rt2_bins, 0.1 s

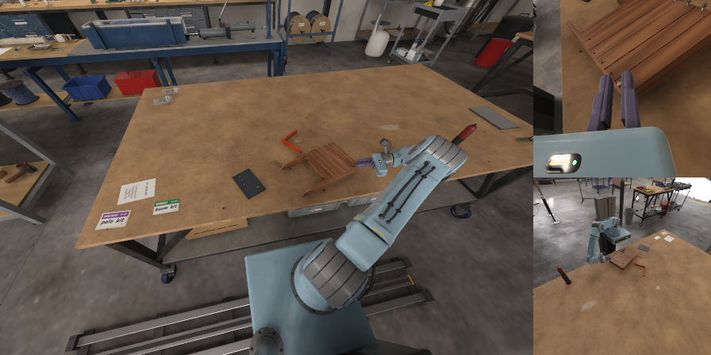R 467 -354 73, 25 94 -25, 97 -26 0, 11. Base. Camera 13 170 674, 60 -12 -79, -20 -98 0

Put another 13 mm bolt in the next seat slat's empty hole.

0 129 127 130 128 128 128 216 128 128 128
